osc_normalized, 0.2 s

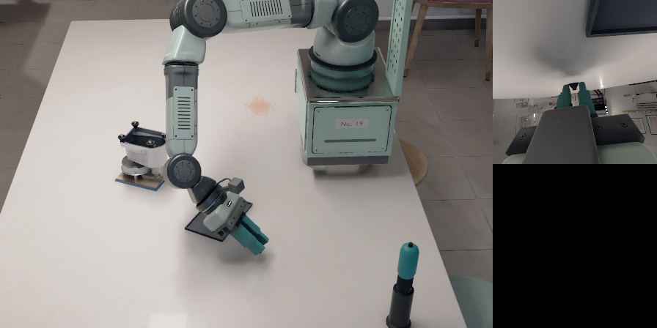R 220 384 40, -70 29 -65, -36 -93 -3, 18. Camera 282 1589 1091, -3 -82 -57, -100 4 -1

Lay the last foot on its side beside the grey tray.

[-0.004, -0.069, -0.008, -0.084, -0.321, 0.059, 0.70]
